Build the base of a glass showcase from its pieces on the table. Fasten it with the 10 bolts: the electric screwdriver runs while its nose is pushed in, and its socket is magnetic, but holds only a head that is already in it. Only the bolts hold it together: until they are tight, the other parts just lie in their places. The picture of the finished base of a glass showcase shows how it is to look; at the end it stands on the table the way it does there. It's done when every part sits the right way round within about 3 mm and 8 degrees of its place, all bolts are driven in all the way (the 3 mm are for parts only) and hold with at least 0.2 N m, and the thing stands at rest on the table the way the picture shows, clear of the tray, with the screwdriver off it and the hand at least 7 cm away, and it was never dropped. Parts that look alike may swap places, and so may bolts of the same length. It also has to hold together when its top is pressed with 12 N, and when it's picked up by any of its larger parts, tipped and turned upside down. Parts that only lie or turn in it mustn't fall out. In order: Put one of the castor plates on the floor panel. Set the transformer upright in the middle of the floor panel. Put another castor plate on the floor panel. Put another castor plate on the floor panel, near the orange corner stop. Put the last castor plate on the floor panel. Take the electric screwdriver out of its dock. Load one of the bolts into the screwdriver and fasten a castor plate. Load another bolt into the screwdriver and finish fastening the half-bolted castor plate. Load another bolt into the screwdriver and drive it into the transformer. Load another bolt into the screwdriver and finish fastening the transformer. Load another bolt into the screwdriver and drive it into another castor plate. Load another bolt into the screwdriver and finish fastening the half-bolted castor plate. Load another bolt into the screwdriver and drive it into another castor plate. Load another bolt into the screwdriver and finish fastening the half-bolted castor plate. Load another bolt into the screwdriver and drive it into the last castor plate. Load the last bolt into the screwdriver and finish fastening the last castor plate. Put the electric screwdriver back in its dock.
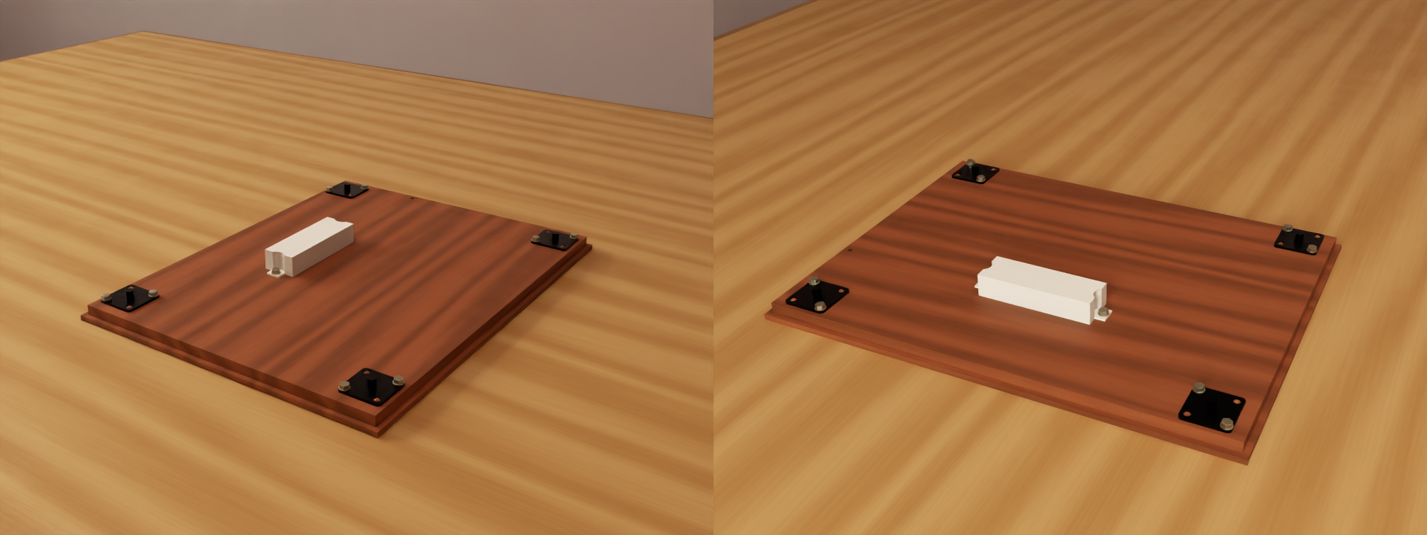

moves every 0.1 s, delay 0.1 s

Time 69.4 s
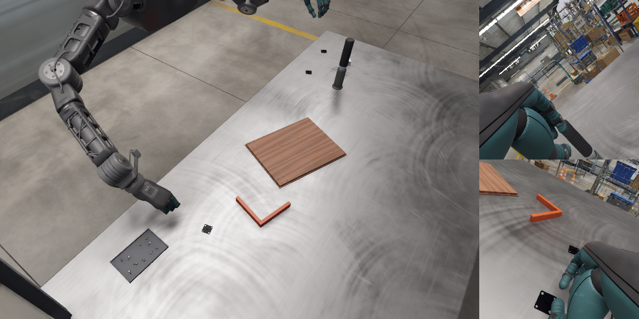C550 R438735394509598519590500456007t517531606i518563607m506544574r490540566e360660462 L577665581533591476437541566015t515468624i521438626m504438625r488437622e509691664

L501499502
hold
hold
hold
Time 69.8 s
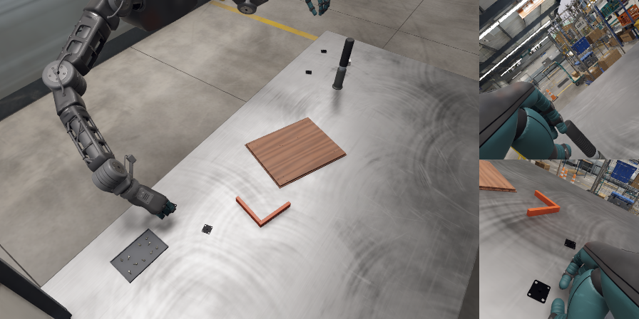C550 R435736392509598519590500456007t517531606i518563607m506544574r490540566e362661462 L578664582534591475437542566015t515468624i521438626m504438625r488437622e508691665

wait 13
R501501501
R504503504
R508506508500499500500
R511509512
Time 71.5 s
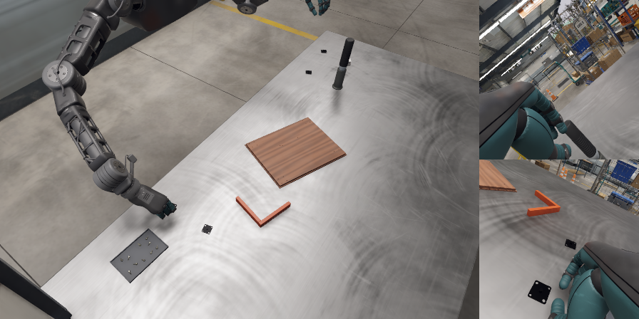C550 R436737393509598519590500456007t517531606i518563607m506544574r490540566e362661462 L578664582534591475437542566015t515468624i521438626m504438625r488437622e508691665

R511511513
R508510509
R505508504
R502505501
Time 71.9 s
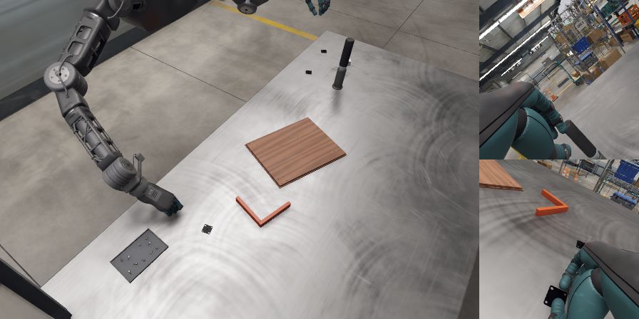C550 R440741397509598519590500457007t517531606i518563607m506544574r490540566e362663463 L578664582534591475437542566015t515468624i521438626m504438625r488437622e508691665

R500504500
hold
hold
hold
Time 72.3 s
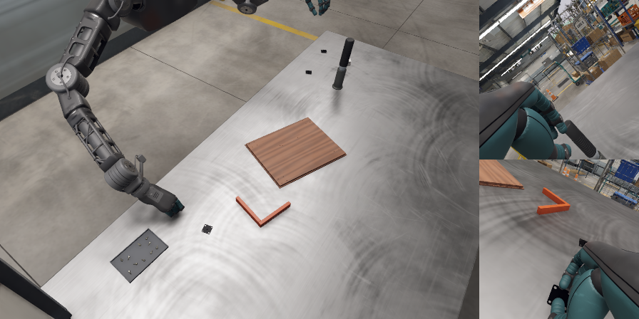C550 R441743398509598519590500457007t518531606i518563607m506544574r490540566e363664463 L578664582534591475437542566015t515468624i521438626m504438625r488437622e508691665

R500500500
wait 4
R500499499
R499499499
hold
R499501500
hold
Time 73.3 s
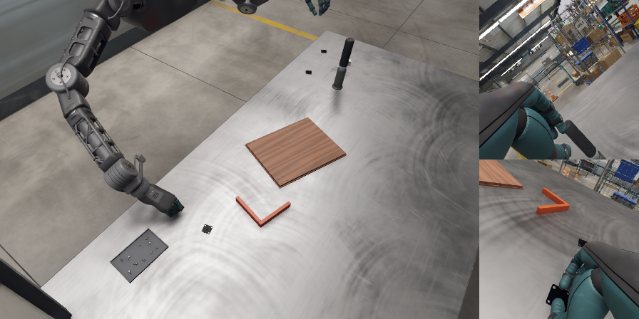C550 R440742397509598519590500457007t518531606i518563607m506544574r490540566e363664463 L578664582534591475437542566015t515468624i521438626m504438625r488437622e508691665

R500501500
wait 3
Rt500504500i500497500
Rt500502499i500498499
Rt500504498i500496498m500500498r500500498
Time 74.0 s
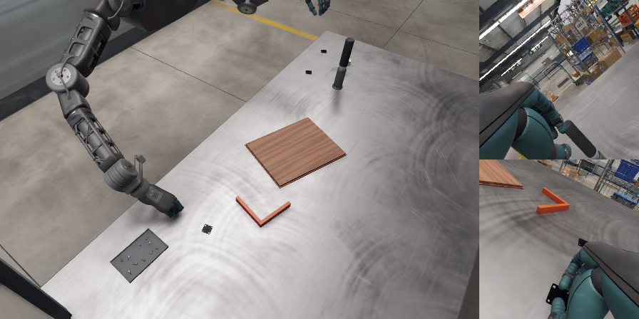C550 R440743397509598519590500457005t518533606i518561608m506544574r490540566e363664463 L578664582534591475437542566015t515468624i521438626m504438625r488437622e508691665

Rt500505498i501495498m500500497r500500497
Rm500500497r500500497
Rt500504499m500500497r500500497
Rt500501500i500499500m500500497r500500497
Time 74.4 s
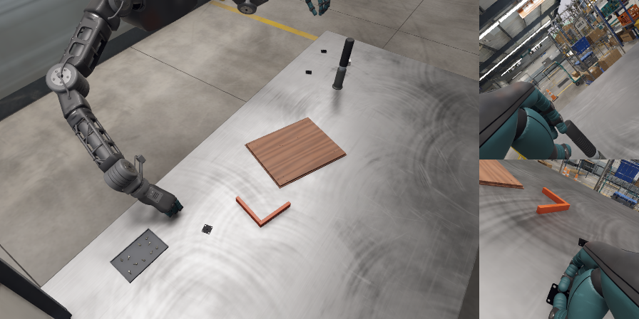C550 R440743397509598519590500457000t518538604i519556605m507543571r490541563e363664463 L578664582534591475437542566015t515468624i521438626m504438625r488437622e508691665

Rt500502500i500498500m500500497r500500497
Rt500502500i500497500m500500497r500501497
Rm500500497r500501497
Rt501504499i501496499m500500497r500501497
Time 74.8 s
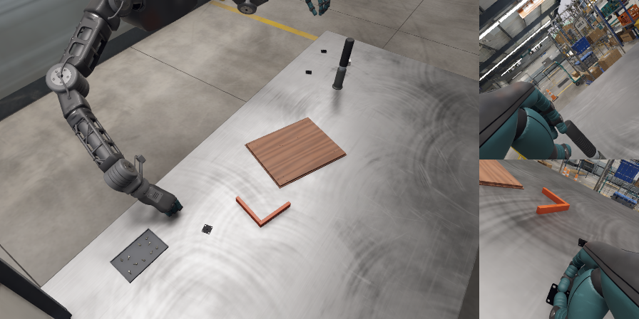C550 R440742397509598519590500457000t518539605i519555606m507544567r490541559e363664463 L578664582534591475437542566015t515468624i521438626m504438625r488437622e508691665

Rt501505498m500500497r500501498
Rm500501498
Rt500505498i500496498r500501499
Rm500501499
R500499500
R500497500
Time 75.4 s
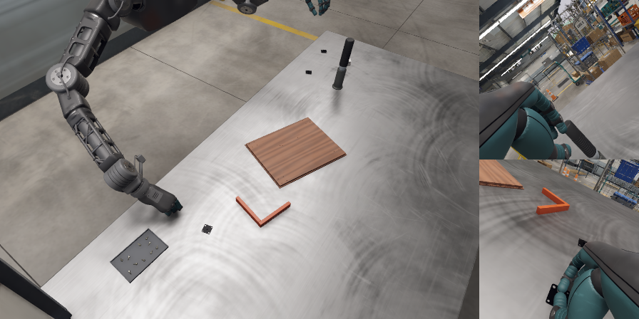C550 R440742397509598519590500457000t518539605i519555607m507545563r490543556e363664463 L578664582534591475437542566015t515468624i521438626m504438625r488437622e508691665

R501494500i501495498
R501491500
R501489499t501505497
R500488499t501506497
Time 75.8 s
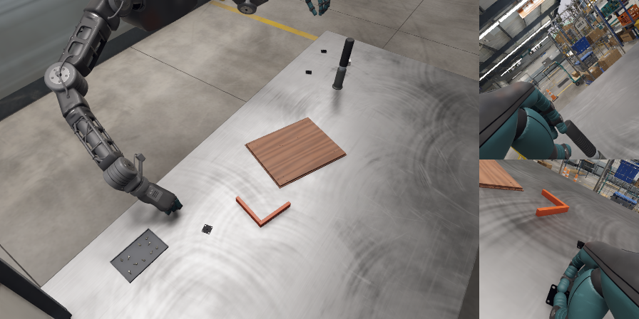C550 R441740397509598519590500457000t518539606i519555607m507545563r490543556e362663463 L578664582534591475437542566015t515468624i521438626m504438625r488437622e508691665

R500491499i501495497
hold
hold
hold
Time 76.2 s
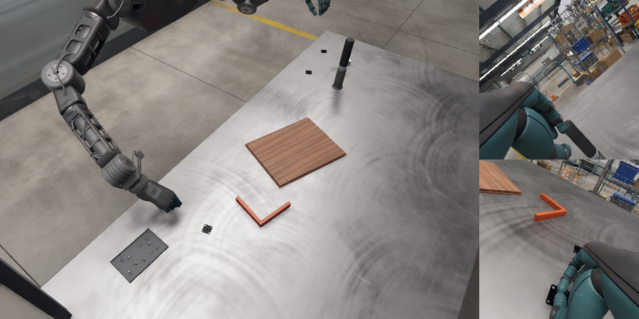C550 R441737397509598519590500457000t518539606i519555607m507545563r490543556e361661462 L578664582534591475437542566015t515468624i521438626m504438625r488437622e508691665

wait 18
R501500501500499500500
R504500503500498500500
R510500507500496500500e505499498
R518499513500494500500
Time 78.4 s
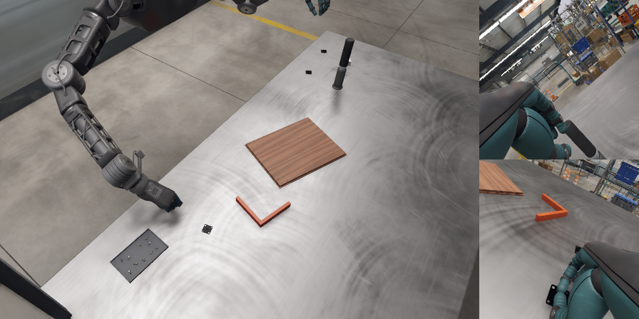C550 R441737398509598519591500458000t518539606i519555607m507545563r490543556e361661462 L578664582534591475437542566015t515468624i521438626m504438625r488437622e508691665

R524498519500491500500i501494497
R530499525500489500500
R535499528500488500500
R536500530500487500500
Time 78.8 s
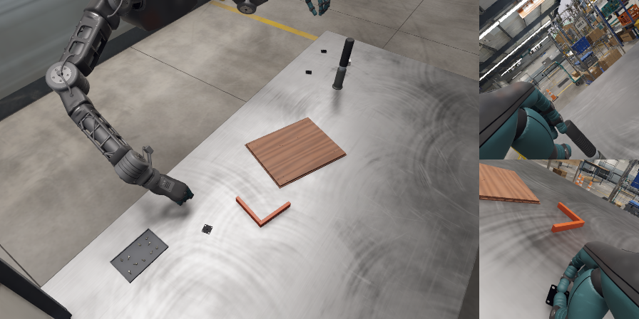C550 R451736405507598520595500470000t518539606i519555607m507545563r490543556e365662462 L578664582534591475437542566015t515468624i521438626m504438625r488437622e508691665

R535500531500487500500
R535501530500487500500
R536502531501487500500
R537501531501487500500
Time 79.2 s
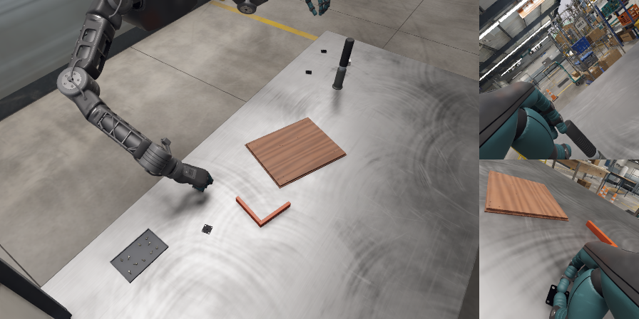C550 R466737418502598521599500488000t518539606i519555607m507545563r490543556e372667462 L578664582534591475437542566015t515468624i521438626m504438625r488437622e508691665

R536500531500487500500e525508499
R535500530500487500500
R535499529500488500500
R536498528500488500500
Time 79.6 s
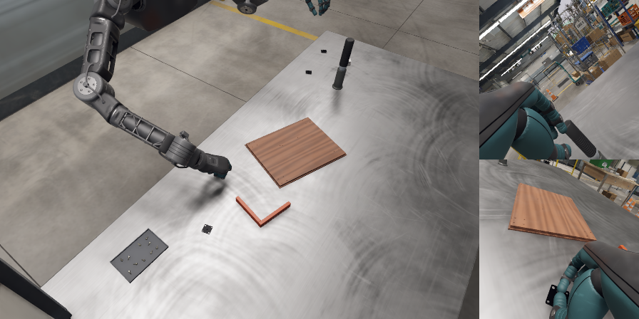C550 R481737431498598521600500507000t518539606i519555607m507545563r490543556e383671462 L578664582534591475437542566015t515468624i521438626m504438625r488437622e508691665

R536497528500487500500
R536497529500487500500
R536498530500487500500
R536500531500487500500
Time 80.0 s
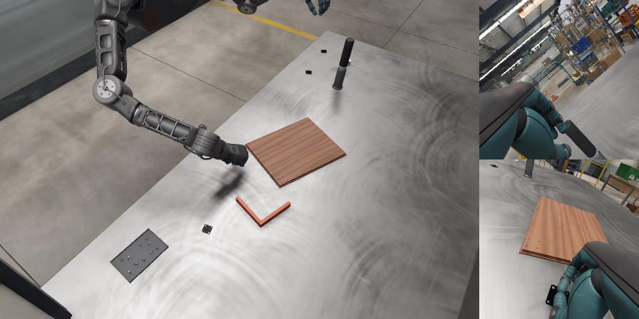C550 R496736443494598521597500526000t518539606i519555607m507545563r490543556e397675464 L578664582534591475437542566015t515468624i521438626m504438625r488437622e508691665

R535501530500488500500
R531501526500489500500
R524501521500491500500e528496507
R516500514499494500500
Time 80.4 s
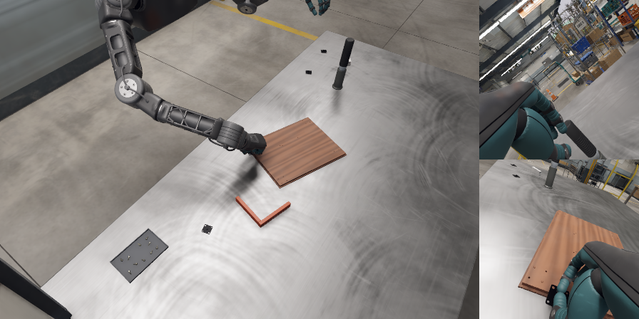C550 R510736455491598520590500543000t518539606i519555607m507545563r490543556e413676468 L578664582534591475437542566015t515468624i521438626m504438625r488437622e508691665

R510500508499496500500t501506497
hold
R501500502
hold
